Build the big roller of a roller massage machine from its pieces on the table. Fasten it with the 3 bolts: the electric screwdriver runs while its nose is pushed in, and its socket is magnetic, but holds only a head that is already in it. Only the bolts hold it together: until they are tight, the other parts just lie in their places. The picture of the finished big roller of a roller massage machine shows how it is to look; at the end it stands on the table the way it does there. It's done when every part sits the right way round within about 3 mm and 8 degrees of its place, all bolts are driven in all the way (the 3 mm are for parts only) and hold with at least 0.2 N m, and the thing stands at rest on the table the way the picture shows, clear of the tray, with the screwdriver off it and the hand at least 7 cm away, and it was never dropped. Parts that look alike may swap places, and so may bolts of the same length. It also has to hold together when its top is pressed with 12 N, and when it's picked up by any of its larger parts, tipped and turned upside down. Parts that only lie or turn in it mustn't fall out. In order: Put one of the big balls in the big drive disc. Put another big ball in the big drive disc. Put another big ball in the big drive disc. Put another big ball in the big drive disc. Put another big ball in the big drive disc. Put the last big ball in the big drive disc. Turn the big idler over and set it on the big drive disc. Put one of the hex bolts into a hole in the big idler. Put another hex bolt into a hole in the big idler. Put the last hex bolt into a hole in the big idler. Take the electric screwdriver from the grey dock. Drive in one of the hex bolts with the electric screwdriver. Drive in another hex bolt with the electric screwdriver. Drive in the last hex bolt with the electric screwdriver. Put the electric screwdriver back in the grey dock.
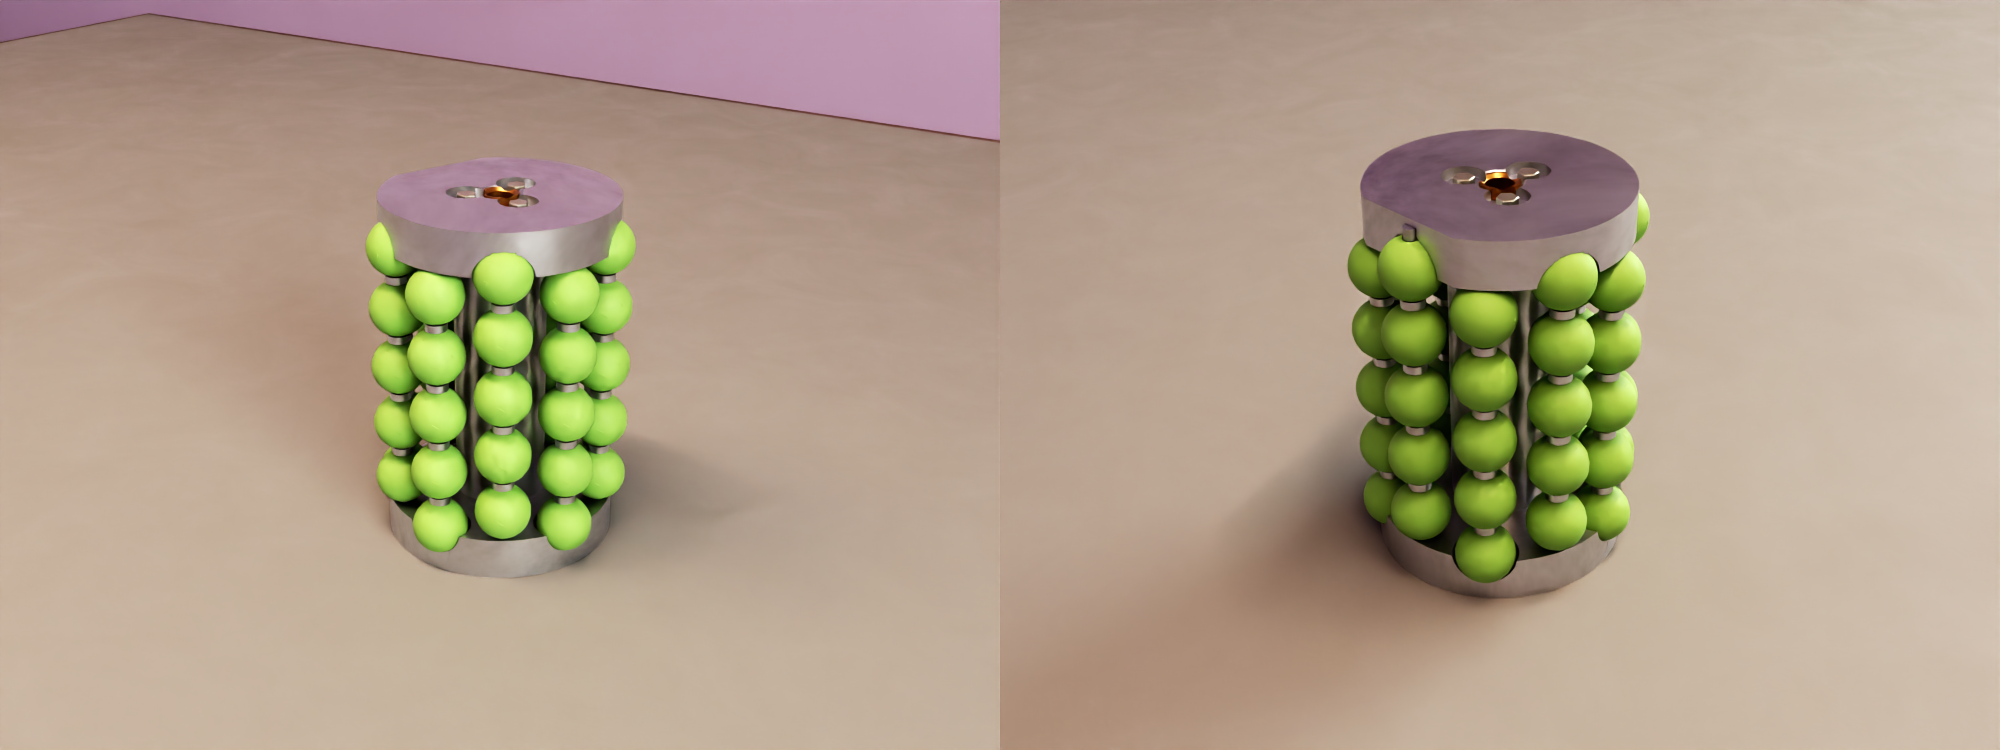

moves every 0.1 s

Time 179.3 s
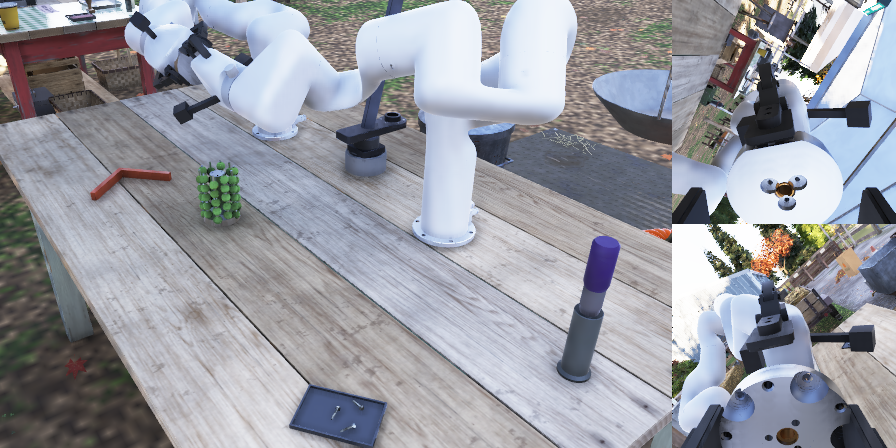C530 R433580541559500419440567456072e393581690 L435580537442499581461413471089e565551460

L493500509
hold
L498499500
L499499501
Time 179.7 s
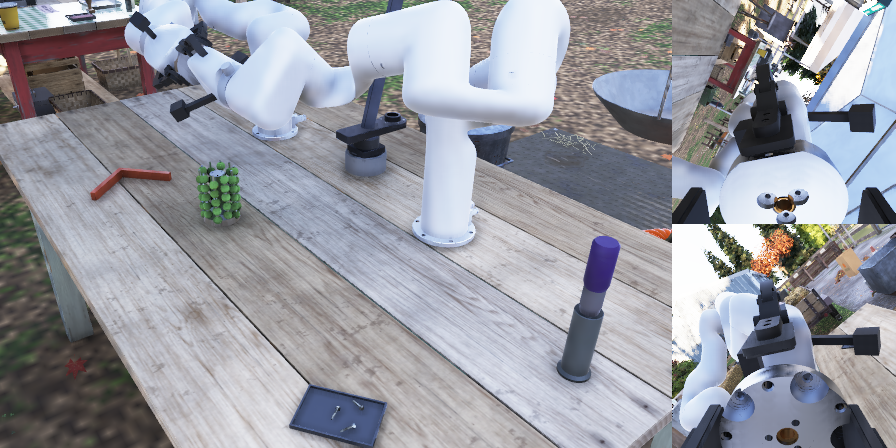C530 R433580541559500419440567456072e393581690 L434580539441499581461413471089e562551459

hold
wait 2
L500500499500500500473
hold
hold
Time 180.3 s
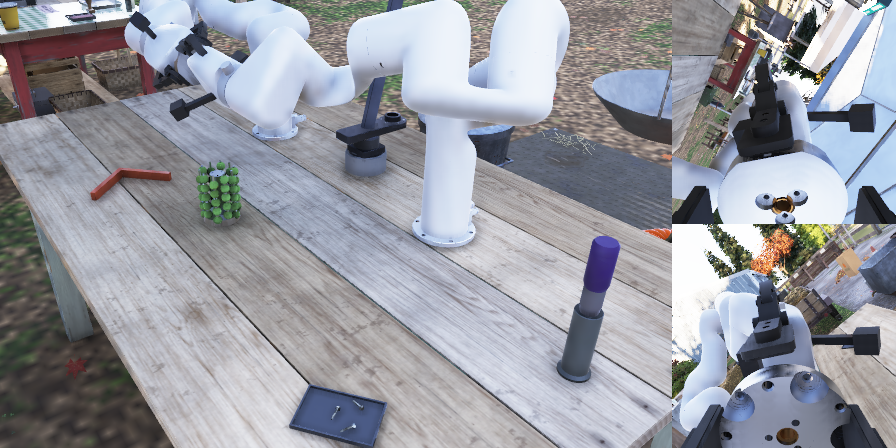C530 R433580541559500419440567456072e393581690 L434580539441499581461413471081e562551459

hold
L499500500
hold
hold
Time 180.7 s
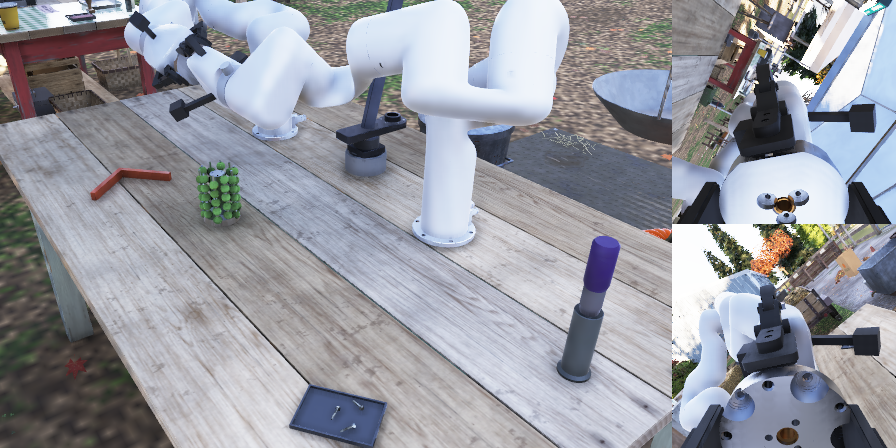C530 R433580541559500419440567456072e393581690 L434580539441499581461413471076e562551459

L500500500
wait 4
R501500500500500500517
hold
hold
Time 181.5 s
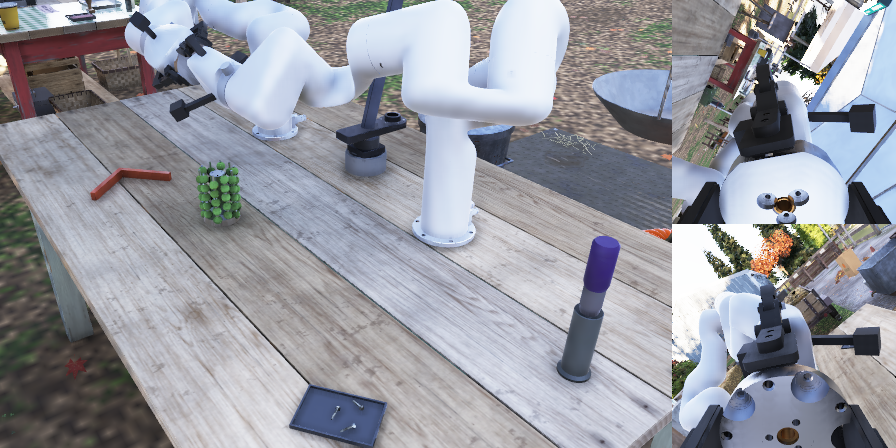C530 R433580541559500419440567456075e393581690 L434580539441499581461413471076e562551459

hold
hold
hold
R499500500
